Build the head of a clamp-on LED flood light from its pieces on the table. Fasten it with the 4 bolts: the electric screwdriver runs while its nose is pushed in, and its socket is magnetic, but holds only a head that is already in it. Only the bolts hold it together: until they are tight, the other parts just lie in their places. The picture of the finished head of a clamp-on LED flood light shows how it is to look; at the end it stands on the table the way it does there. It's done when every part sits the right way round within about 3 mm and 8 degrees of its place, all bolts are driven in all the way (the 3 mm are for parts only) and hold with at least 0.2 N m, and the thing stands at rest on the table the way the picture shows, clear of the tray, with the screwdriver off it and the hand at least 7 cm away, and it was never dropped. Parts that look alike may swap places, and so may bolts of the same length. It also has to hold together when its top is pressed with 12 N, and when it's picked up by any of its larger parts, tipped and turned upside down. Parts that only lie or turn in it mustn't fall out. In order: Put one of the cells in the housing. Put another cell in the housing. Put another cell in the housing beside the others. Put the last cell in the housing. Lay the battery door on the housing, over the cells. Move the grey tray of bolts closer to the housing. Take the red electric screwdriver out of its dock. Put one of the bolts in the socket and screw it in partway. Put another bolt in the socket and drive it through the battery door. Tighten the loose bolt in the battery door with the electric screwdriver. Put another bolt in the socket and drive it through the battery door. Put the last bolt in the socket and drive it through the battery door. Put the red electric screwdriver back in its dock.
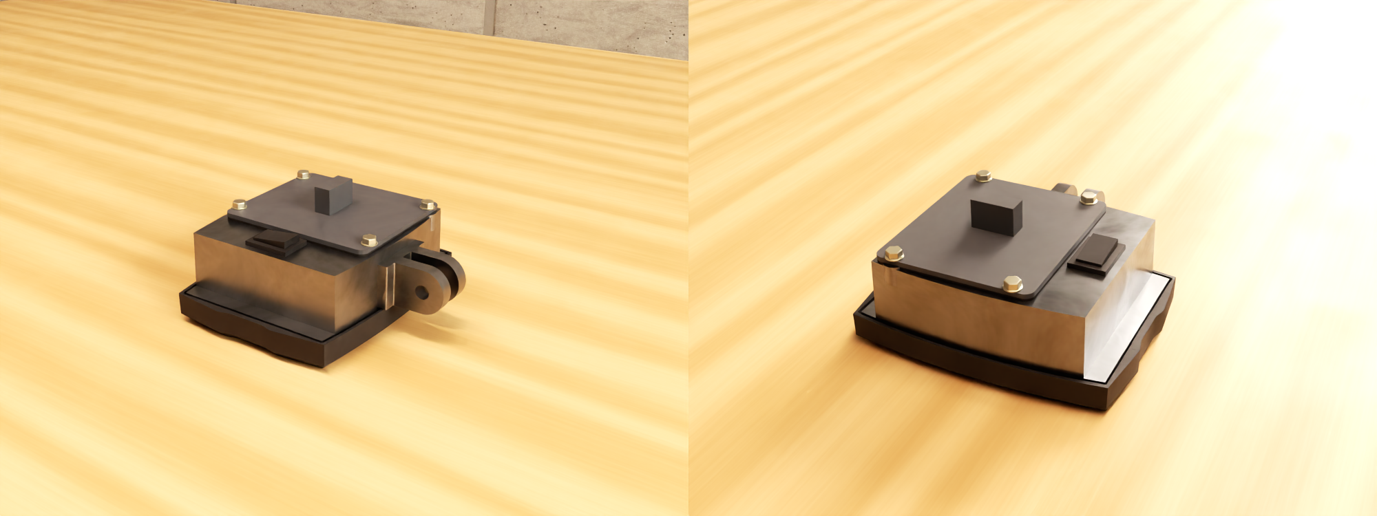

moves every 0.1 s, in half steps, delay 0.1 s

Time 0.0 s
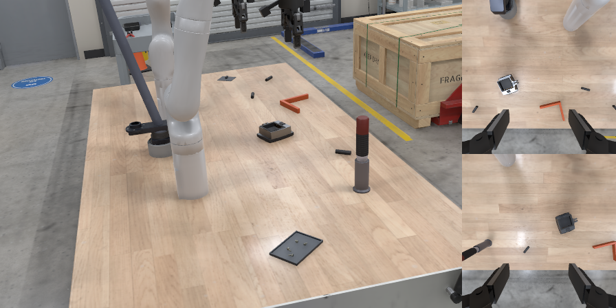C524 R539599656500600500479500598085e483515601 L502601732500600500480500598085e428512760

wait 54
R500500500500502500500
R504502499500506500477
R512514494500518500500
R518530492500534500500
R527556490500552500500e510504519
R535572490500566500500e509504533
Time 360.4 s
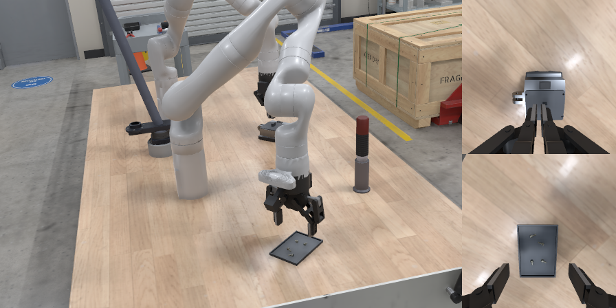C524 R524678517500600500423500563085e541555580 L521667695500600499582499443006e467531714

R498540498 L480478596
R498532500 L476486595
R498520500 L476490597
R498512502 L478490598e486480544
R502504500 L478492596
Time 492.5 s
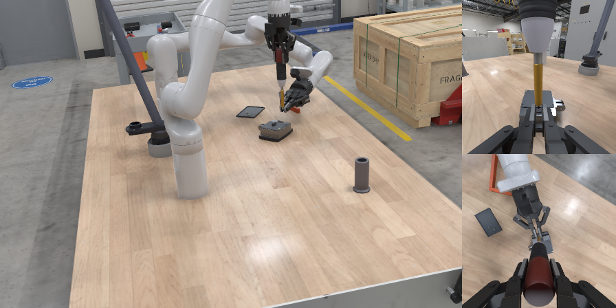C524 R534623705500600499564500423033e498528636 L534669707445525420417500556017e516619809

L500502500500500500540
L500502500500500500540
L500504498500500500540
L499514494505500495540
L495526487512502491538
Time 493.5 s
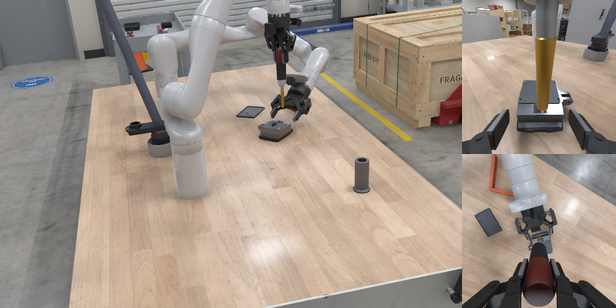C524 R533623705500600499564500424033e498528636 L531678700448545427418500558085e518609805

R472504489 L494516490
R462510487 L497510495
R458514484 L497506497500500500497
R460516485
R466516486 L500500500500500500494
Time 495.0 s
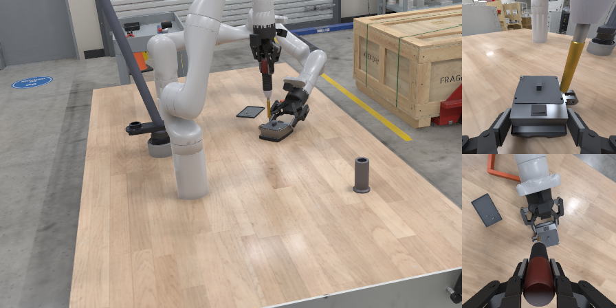C524 R521629700500600499564500424033e491523632 L530681699449547428419500558077e519609804

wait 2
L498502500
hold
L498504500
L498506500
hold
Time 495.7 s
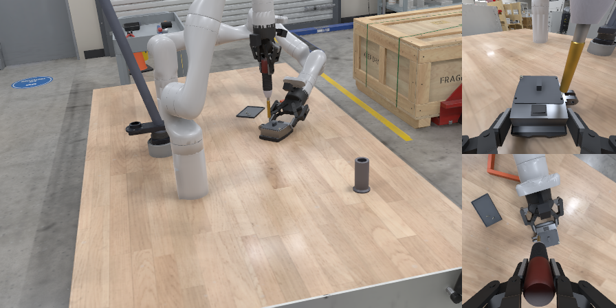C524 R521629700500600499564500424033e491523632 L530681699449547428418500557077e519609805

hold
hold
hold
hold
hold
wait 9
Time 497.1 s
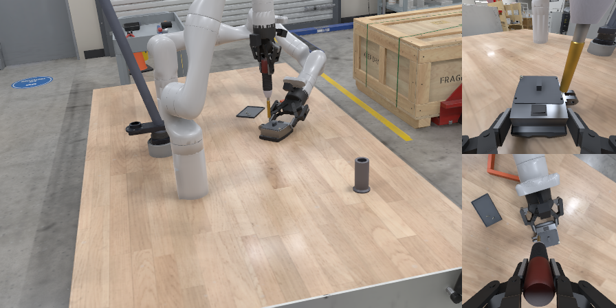C524 R521629700500600499564500424033e491523632 L530681699449547427418500557077e519610805

hold
hold
hold
hold
hold
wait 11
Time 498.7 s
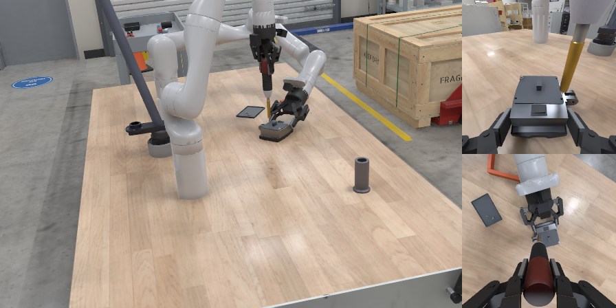C524 R521629700500600499564500424033e491523632 L530681699449547427418500557077e519610805

hold
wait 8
R500500500
R502504500
R502506500
R502510500
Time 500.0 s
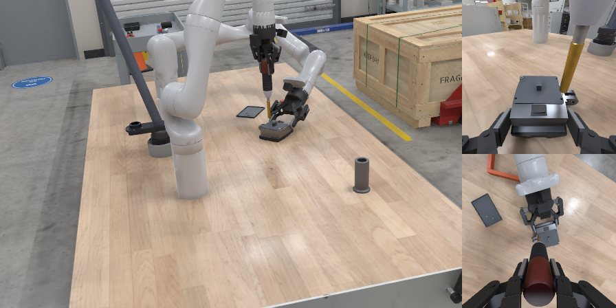C524 R521630700500600499564500424033e492524632 L530681699449547427418500557077e519610805

R500510500 L496506499
R498508500
hold
hold
R500504500
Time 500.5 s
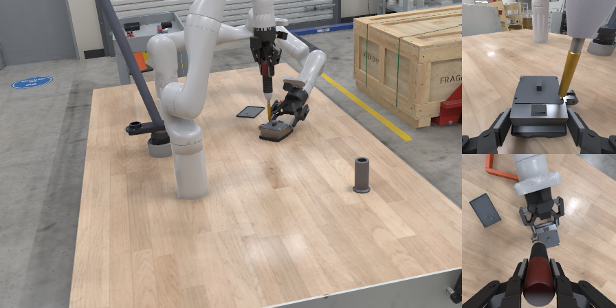C524 R521632700500600499564499424033e492524632 L530681699449547427418500557077e519610805

hold
hold
hold
hold
hold
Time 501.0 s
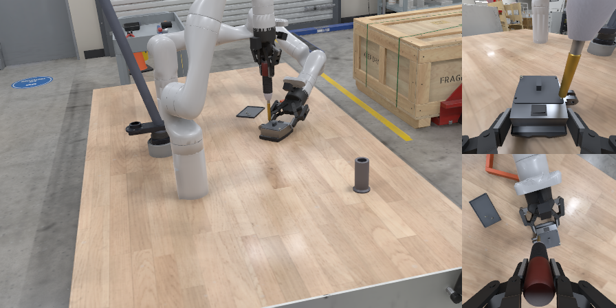C524 R521632700500600499565500424033e492524633 L530681699449547427418500557077e519609805

hold
hold
hold
hold
hold
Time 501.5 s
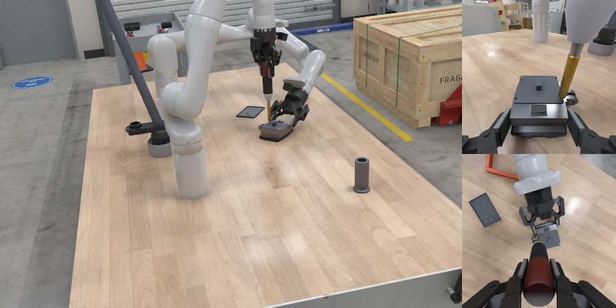C524 R521632700500600500564500424033e492524633 L530681699450547427418500557077e518609805

hold
hold
hold
hold
hold
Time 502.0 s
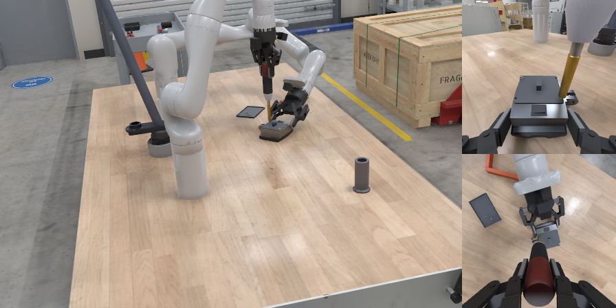C524 R521632700500600500564500424033e492524633 L530681699450547427418500557077e518609805

hold
hold
hold
hold
hold
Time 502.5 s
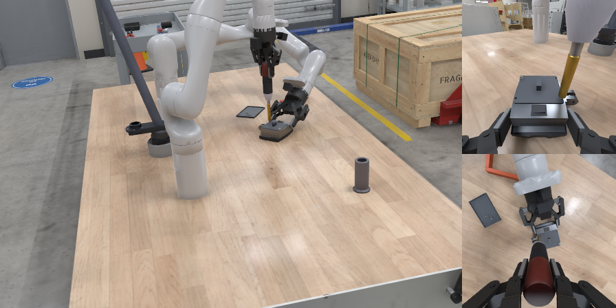C524 R521632700500600500564500424033e492524633 L530681699450547427418500557077e518609805

hold
hold
hold
hold
hold
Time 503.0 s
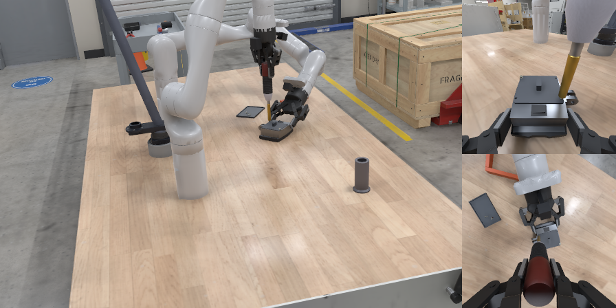C524 R521632700500600500564500424033e492524633 L530681699450547427418500557077e518609805

hold
hold
hold
hold
hold
hold
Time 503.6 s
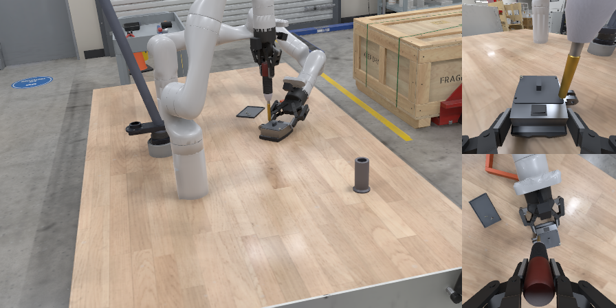C524 R521632700500600500564500424033e492524633 L530681699450547427418500557077e518609805

hold
hold
hold
hold
hold
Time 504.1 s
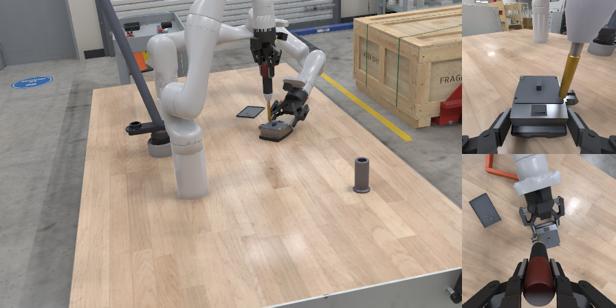C524 R521632700500600500564500424033e492524632 L530681699450547427418500557077e518609805

hold
hold
hold
hold
R500500500
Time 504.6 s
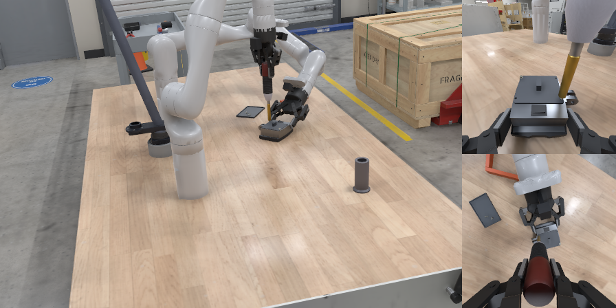C524 R521632700500600500564500424033e492524632 L530681699450547427418500557077e518609805

R502504500
R500508500
R500510498
R498510498
hold
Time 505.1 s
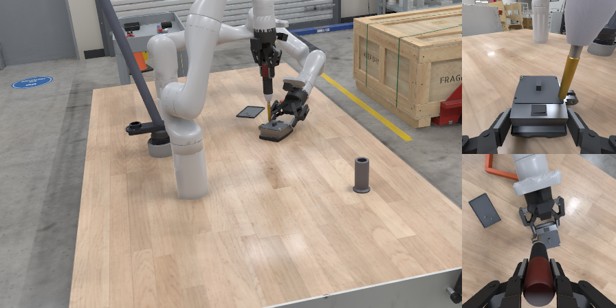C524 R521633700500600500565500424033e492524633 L530681699450547427418500557077e518609805

R498508500
hold
hold
hold
hold
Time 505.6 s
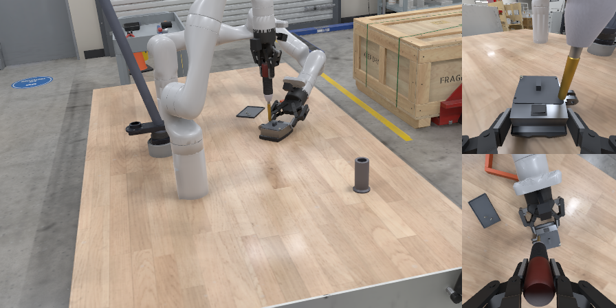C524 R521633700500600500565500424033e492524633 L530681699450547427418500557077e518609805

R500510498
hold
hold
hold
hold
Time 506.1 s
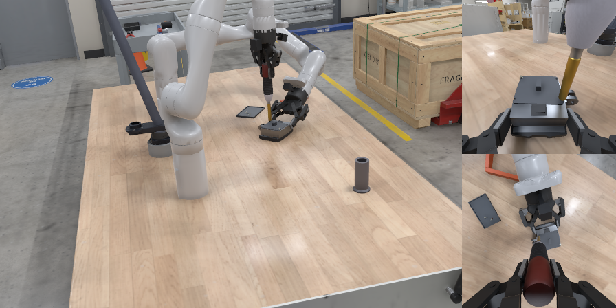C524 R521633700500600500564499424033e492524633 L530681699450547427418500557077e518609805

R498510498
hold
R497510497
hold
hold
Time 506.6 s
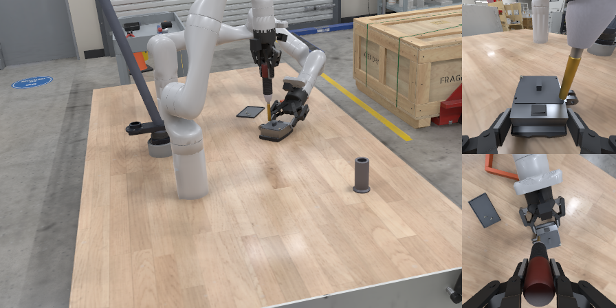C524 R521633700500600500565500424033e492524633 L530681699450547427418500557077e518609805

hold
R498510498
hold
R500512500
hold
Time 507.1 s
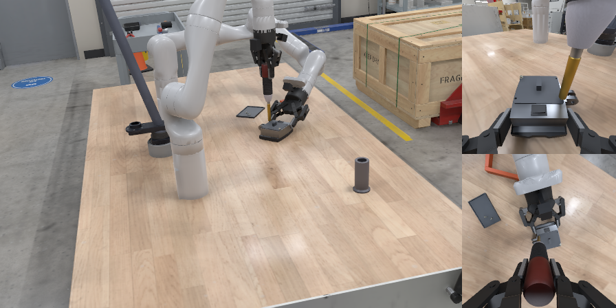C524 R521633700500600500565500424033e492524633 L530682699450547427418500557077e518609805

hold
hold
hold
hold
hold
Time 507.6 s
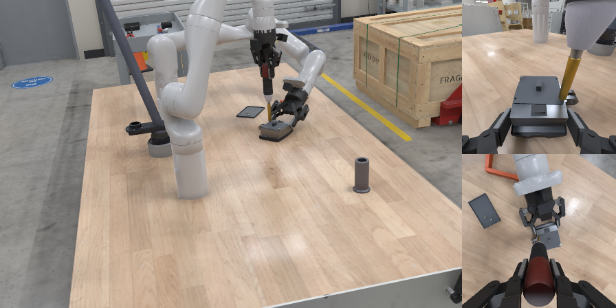C524 R521634700500600500564500424033e492524633 L530682699450547427418500557077e518609805

hold
hold
hold
hold
hold
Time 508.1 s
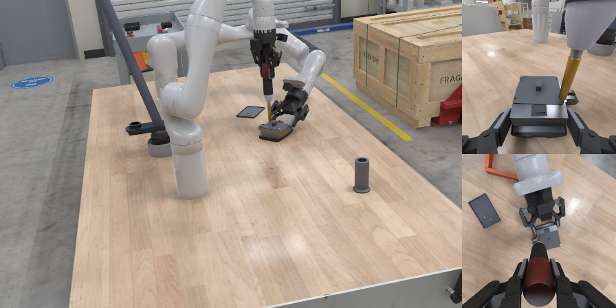C524 R521634700500600500564500424033e492524633 L530682699450547427418500557077e518609805

hold
hold
hold
hold
hold
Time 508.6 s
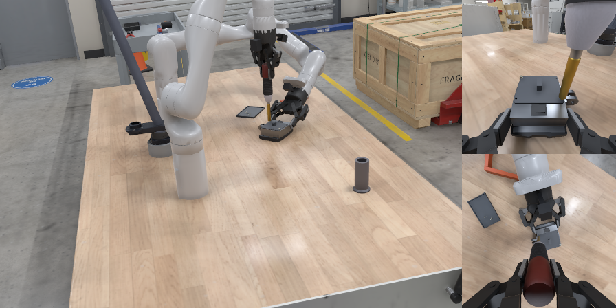C524 R521634700500600499564500424033e492524633 L530682699450547427418500557077e518609805

hold
hold
hold
hold
R500510498
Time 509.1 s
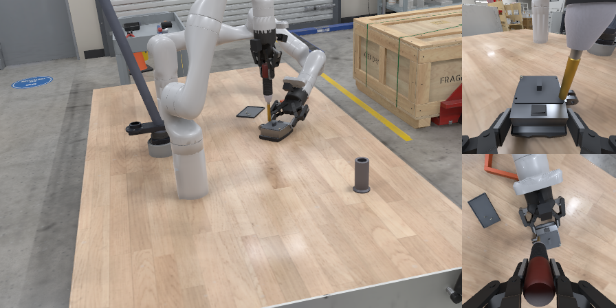C524 R521634700500600499565500424033e492524633 L530682699450547427418500557077e518609805

hold
R498512498
hold
hold
hold
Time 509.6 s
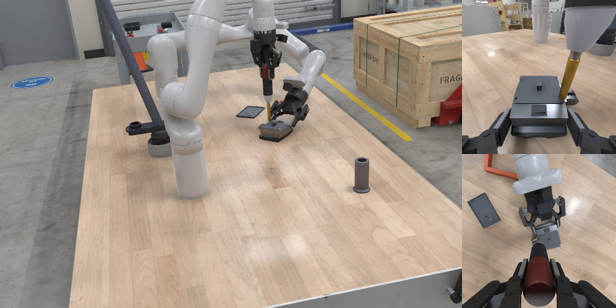C524 R521634700500600500564500424033e492524633 L530682699450547427418500557077e518609805

hold
hold
hold
hold
hold
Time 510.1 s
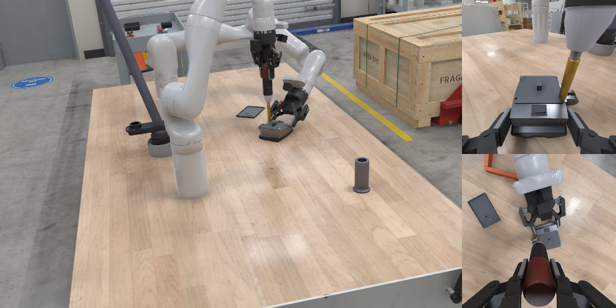C524 R521634700500600500565500424033e492524633 L530682699450547427418500557077e518609805

hold
hold
hold
R500510498
hold
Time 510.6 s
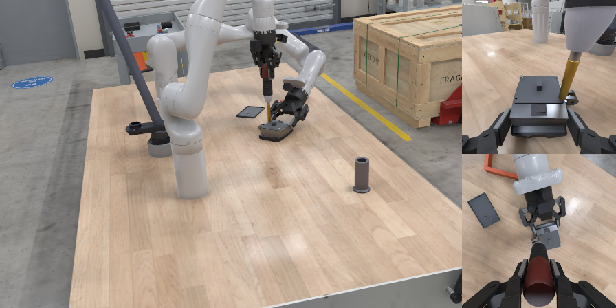C524 R521634700500600500565500424033e492524633 L530682699450547427418500557077e518609805

hold
hold
hold
hold
hold
